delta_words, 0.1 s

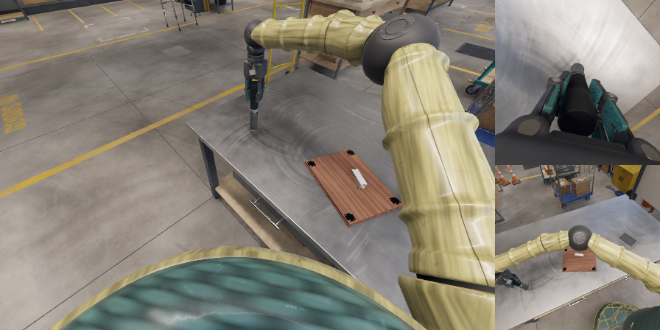R 30 479 793, 0 100 -3, -90 1 44, 34. Camera 665, 0 77 64, 100 0 0

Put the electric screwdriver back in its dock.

R down 5 near 1 close 34
